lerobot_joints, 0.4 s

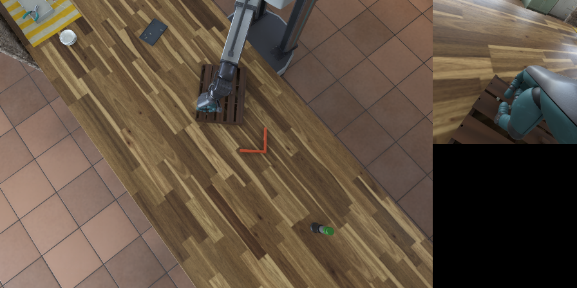R joints -35 79 220 -25 -68 87, 694 379 60, -6 24 -97, 73 -65 -21, 0, tips 18 36 104, 19 60 104, 7 36 87, -8 31 78, -18 32 70. Torso joints 663. Base. Camera 926 781 1434, -11 -17 -98, -79 61 -2
{"j1.pos": -34.7, "j2.pos": 79.4, "j3.pos": 219.8, "j4.pos": -24.6, "j5.pos": -68.3, "j6.pos": 86.9, "grip.pos": 0, "thumb_x.pos": 17.8, "thumb_y.pos": 35.5, "thumb_z.pos": 103.6, "index_x.pos": 18.6, "index_y.pos": 60.3, "index_z.pos": 104.1, "middle_x.pos": 6.7, "middle_y.pos": 36.1, "middle_z.pos": 86.9, "ring_x.pos": -8.3, "ring_y.pos": 31.2, "ring_z.pos": 77.6, "little_x.pos": -18.4, "little_y.pos": 32.4, "little_z.pos": 70.1, "t1.pos": 663.3, "forward.pos": 0.0, "left.pos": 0.0, "turn_left.pos": 0.0}

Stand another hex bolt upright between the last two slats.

{"j1.pos": -32.1, "j2.pos": 79.5, "j3.pos": 197.9, "j4.pos": -25.0, "j5.pos": -68.4, "j6.pos": 87.3, "grip.pos": 0, "thumb_x.pos": 17.7, "thumb_y.pos": 35.3, "thumb_z.pos": 103.6, "index_x.pos": 18.3, "index_y.pos": 60.4, "index_z.pos": 104.1, "middle_x.pos": 6.6, "middle_y.pos": 36.1, "middle_z.pos": 86.9, "ring_x.pos": -8.3, "ring_y.pos": 31.2, "ring_z.pos": 77.7, "little_x.pos": -18.3, "little_y.pos": 32.5, "little_z.pos": 70.3, "t1.pos": 663.3, "forward.pos": 0.0, "left.pos": 0.0, "turn_left.pos": 0.0}
